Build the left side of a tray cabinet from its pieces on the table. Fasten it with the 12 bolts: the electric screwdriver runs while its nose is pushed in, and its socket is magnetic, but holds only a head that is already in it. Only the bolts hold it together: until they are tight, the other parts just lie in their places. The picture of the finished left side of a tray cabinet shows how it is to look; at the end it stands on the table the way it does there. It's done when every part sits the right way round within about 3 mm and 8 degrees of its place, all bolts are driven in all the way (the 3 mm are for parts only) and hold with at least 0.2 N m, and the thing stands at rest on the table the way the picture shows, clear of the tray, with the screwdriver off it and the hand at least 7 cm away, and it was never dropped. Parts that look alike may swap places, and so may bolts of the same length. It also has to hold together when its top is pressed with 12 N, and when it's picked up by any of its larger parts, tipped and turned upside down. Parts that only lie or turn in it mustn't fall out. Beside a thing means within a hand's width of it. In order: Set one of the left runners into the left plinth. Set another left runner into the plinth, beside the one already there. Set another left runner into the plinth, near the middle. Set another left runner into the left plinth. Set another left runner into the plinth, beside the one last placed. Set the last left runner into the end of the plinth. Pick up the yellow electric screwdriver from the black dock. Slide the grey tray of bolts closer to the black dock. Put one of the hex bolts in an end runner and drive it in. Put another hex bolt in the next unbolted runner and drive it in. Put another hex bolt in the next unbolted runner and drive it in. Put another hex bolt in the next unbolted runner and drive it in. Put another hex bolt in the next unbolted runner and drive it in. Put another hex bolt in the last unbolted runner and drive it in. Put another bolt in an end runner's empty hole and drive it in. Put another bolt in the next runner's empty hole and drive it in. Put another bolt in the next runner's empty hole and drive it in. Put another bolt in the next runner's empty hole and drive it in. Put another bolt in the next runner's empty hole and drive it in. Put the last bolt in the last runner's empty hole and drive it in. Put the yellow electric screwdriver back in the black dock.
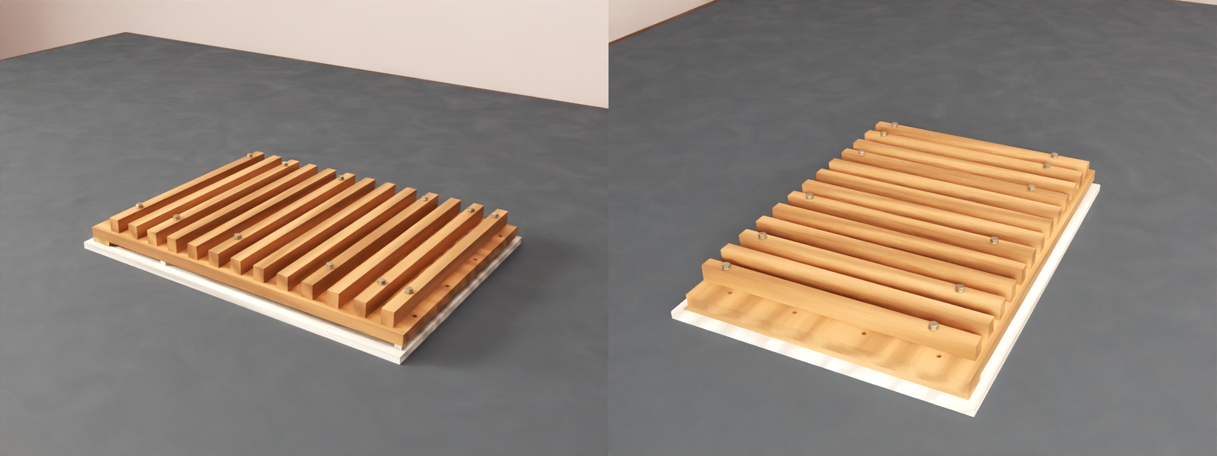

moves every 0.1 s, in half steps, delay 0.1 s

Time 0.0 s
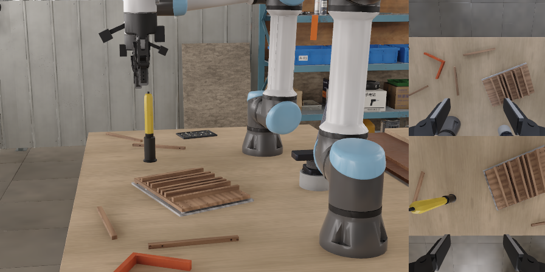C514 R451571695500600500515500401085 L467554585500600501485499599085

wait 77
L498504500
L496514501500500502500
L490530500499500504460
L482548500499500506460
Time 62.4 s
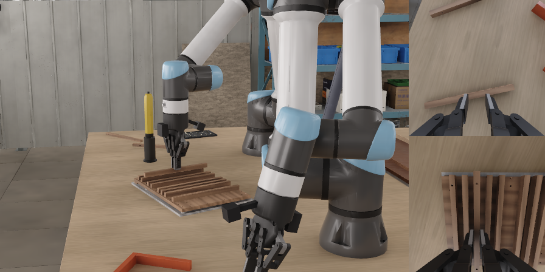C514 R482627664500600499550500414008 L525628487473596490461499592030

R500510500
R500510500
R500512500
R500512500
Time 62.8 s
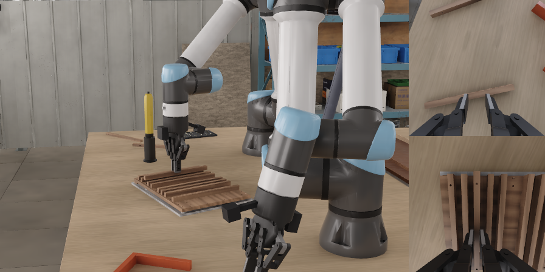C514 R482629664500600500550500414008 L525628487473596490461499592030

R500510500
hold
hold
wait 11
R500500500498500500500
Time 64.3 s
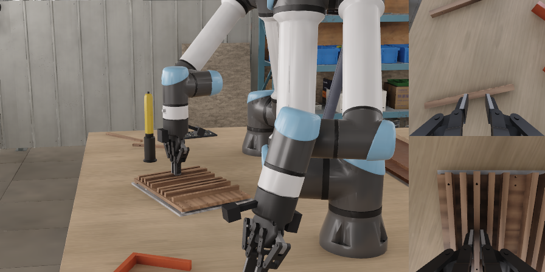C514 R482631664500600500550500414008 L525628487473596490461499592030

R500500500496500499500
hold
hold
hold
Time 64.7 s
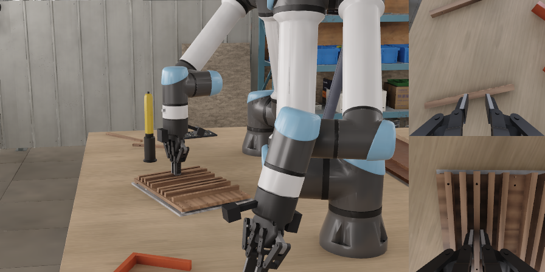C514 R482631664500600498550498414008 L525628487473596490461499592030

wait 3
R500502500
hold
R500504500
R500504500
R500504500
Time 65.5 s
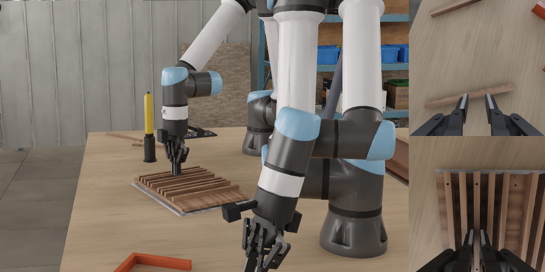C514 R482631664500600498550498414008 L525628487473596490461499592030

hold
R500504500
R500504500
hold
R500504500
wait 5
R500504500500500500514
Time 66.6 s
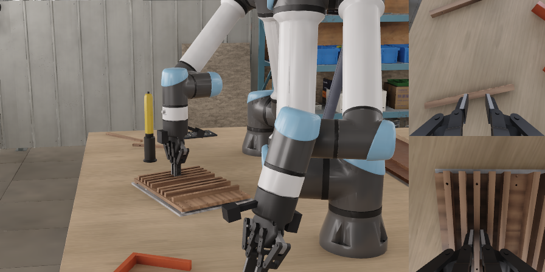C514 R482632663500600498550498414008 L525628487473596490461499592030

R500504500500500500507
hold
hold
hold
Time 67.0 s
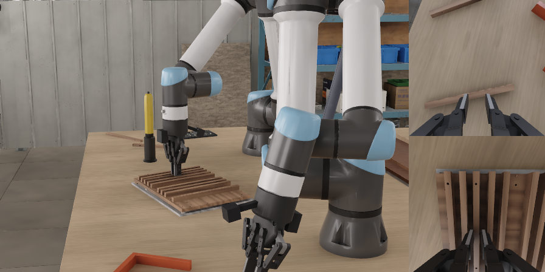C514 R481631664500600499550499414015 L525628487473596490461499592030

hold
R502506500
R502504500
R502502500
R502494500
